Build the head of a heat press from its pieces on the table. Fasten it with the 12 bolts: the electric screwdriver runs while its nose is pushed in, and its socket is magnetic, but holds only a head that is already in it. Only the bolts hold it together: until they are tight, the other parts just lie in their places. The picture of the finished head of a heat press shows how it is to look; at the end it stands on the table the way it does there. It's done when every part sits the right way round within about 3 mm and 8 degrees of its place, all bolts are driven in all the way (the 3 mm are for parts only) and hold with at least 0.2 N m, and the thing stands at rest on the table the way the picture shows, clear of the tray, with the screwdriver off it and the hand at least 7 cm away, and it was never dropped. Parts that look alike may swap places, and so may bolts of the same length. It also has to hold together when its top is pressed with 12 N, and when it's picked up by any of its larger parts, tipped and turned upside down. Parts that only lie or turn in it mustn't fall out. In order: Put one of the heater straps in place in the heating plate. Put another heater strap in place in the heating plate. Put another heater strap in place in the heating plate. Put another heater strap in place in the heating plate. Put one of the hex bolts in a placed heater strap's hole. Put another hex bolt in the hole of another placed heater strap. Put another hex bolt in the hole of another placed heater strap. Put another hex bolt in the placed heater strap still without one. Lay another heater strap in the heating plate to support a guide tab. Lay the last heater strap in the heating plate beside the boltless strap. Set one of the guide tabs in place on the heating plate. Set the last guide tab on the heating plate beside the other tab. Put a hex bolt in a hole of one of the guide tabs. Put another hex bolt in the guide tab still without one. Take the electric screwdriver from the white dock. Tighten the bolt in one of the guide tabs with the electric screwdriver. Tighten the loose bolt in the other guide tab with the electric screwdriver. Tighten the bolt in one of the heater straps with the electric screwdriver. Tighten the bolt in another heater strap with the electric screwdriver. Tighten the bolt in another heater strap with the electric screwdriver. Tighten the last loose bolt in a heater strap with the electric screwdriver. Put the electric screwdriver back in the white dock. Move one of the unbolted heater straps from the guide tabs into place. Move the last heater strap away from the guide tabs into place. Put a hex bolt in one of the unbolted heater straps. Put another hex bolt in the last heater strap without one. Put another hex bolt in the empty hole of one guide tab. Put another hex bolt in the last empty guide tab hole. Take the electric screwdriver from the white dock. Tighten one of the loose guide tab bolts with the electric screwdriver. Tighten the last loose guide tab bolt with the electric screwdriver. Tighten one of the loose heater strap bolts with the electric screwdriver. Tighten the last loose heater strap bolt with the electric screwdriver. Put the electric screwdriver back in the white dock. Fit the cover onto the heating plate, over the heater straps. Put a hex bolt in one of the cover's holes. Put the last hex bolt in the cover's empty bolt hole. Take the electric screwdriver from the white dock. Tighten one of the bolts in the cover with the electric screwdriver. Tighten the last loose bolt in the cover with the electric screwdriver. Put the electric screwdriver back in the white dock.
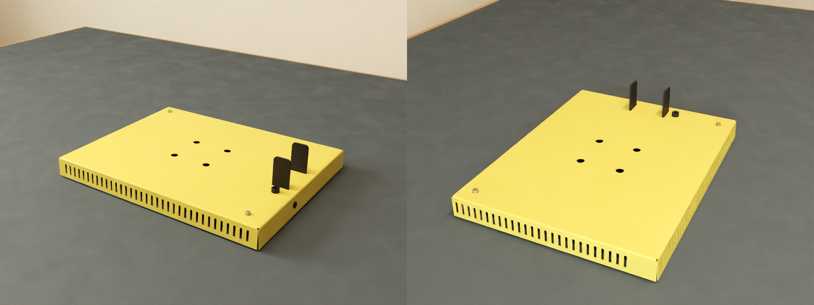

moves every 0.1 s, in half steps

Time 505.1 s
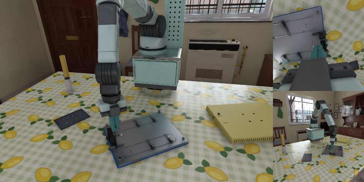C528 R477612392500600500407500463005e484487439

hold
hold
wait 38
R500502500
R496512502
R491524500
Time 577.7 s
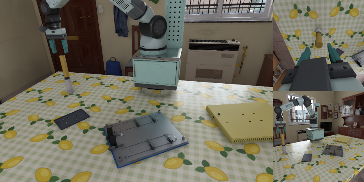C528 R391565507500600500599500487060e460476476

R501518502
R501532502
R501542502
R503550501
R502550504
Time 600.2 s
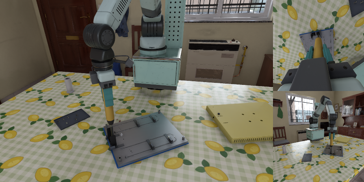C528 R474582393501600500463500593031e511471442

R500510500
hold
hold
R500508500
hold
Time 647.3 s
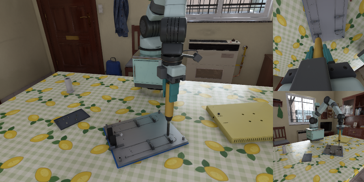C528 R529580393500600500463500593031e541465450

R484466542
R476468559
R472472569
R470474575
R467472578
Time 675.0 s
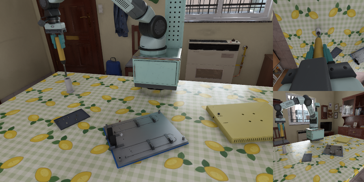C528 R391560508500600500599500487031e461475475

R502554499
R502554499
R500552500
R499550503
R500548500
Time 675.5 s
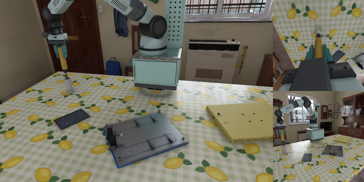C528 R391572508500600500599500488031e457480474

R501544502
R500534500
R500526500
R499518498
R499514498
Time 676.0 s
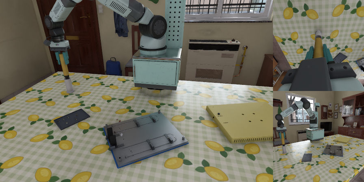C528 R391583508500600500599500488031e454484474

R500510500
R500506500
R501502502
R500502500
R500500500
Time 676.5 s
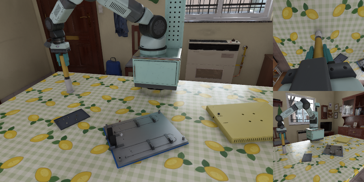C528 R391585508500600500599500488031e453485474

hold
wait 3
R500498500500500500521
R500500500
hold
hold
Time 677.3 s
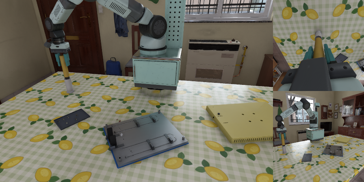C528 R391585508500600500599500488045e453485474

hold
hold
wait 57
R498494501
R498488501
R499474503
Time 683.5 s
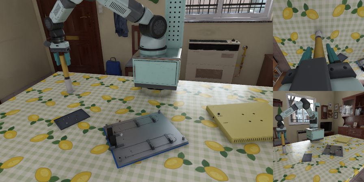C528 R391583508500600500599500488052e454485474

R500464500
R500456500
R499454498
R500450500
R503450497
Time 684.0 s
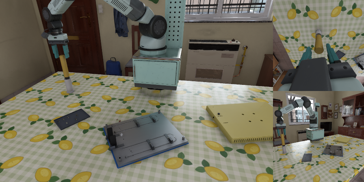C528 R391572508500600500599500488052e457479475

R503458488499492498500
R503470472499480498474
R506488449500462500500
R509504426500448500500e525492472
R515520406500434500500
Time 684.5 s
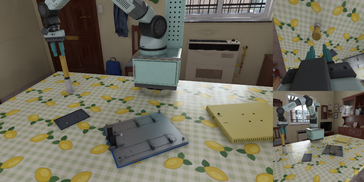C528 R393567496500600500598500518026e462475472

R521528399500426500500
R526532395500422500500
R528532396500422500500
R531532397500422500500
R534530400500422500500
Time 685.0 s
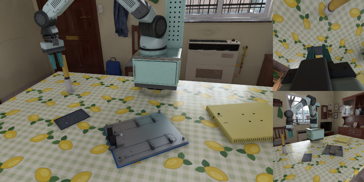C528 R400576470500600500565500576026e469474465

R540530402500422500500
R547530398500420500500
R551532403500420500500
R554532409500422500500
R558532409499422498500
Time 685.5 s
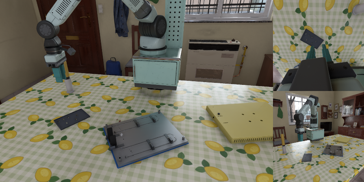C528 R410583448500600500507500600026e474474459

R561530410499422498500
R564530417500422500500
R566530423500422500500
R570530425500422500500
R571532427500424500500
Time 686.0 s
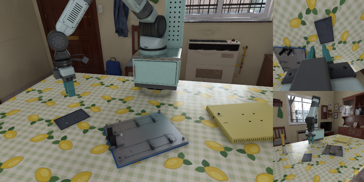C528 R429591424500600500435500576026e479475453

R577534427500422500500
R577534433499422498500
R582532438499422498500
R582532442498422501500
R588534441498422501500e528514470
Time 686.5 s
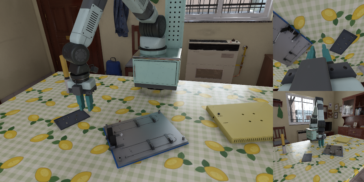C528 R450600408500600500401500516026e484478447

R586532447500424500500
R582530453500432500500
R570530460500442500500
R550530474500458500500
R530528484500474500500
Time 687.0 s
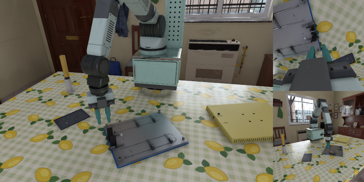C528 R466607398500600500405500468026e489482440

R515522494500488500500
R505516498
R499512503
R498508501
R498504501
